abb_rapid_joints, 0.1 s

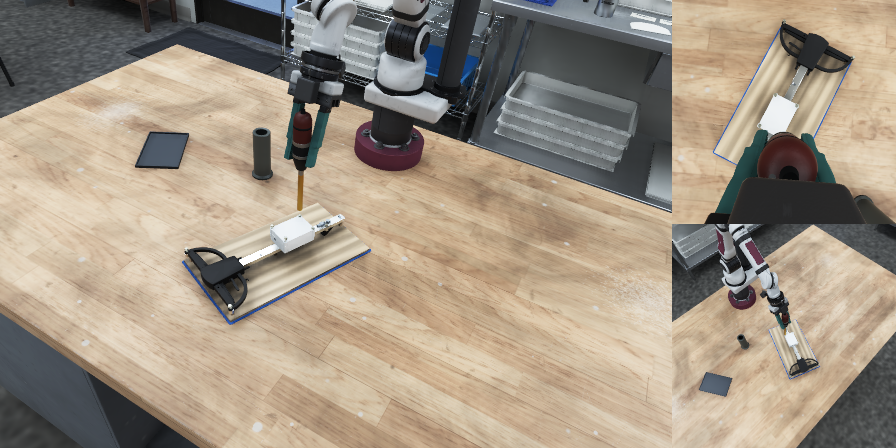R joints 2 10 120 -7 35 -13, 401 -10 958, 35 0 -94, 1 -100 0, 32. Camera 1030 378 1448, -68 -33 -66, -50 86 8
MoveAbsJ [2.1,9.9,119.6,-6.9,35.0,-13.3], vmax, fine, tool0;
g_MoveTo 32.4;

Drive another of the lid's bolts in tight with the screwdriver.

MoveAbsJ [1.4,11.5,115.0,-8.4,38.5,-13.0], vmax, fine, tool0;
g_MoveTo 22.4;
